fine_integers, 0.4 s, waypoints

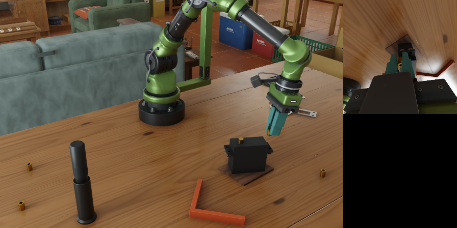R 439 96 119, -6 -17 -98, 93 -36 0, 13. Camera 1062 -653 647, -74 49 -46, 55 84 0
43907,9622,11873,25020,17125,-2223,1298

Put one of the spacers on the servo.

44366,9357,11070,24922,17255,-2212,9
